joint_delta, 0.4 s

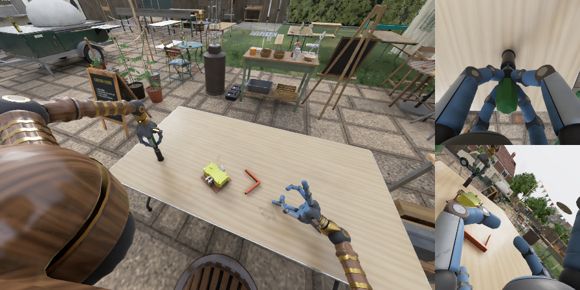R joints 103 32 -115 95 137 -62 -17, 562 -145 933, 33 92 19, 94 -34 0, 40, tips 0 -30 163, 146 0 157, 0 30 163, -146 0 157. L joints 78 97 -119 84 101 -60 46, 588 700 928, 3 -1 -100, -71 -70 -1, 25, tips 0 22 178, 22 0 179, 0 -23 178, -22 0 178. Torso joints 391. Base. Head 23 46. Camera 110 34 1637, 64 27 -72, 38 -92 0

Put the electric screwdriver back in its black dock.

R500500500500500500500499t500500500i500500500m500500500r500500500 L501494498501491508504485t502474483i461501472m499539472r538499474 B500500500 E499500
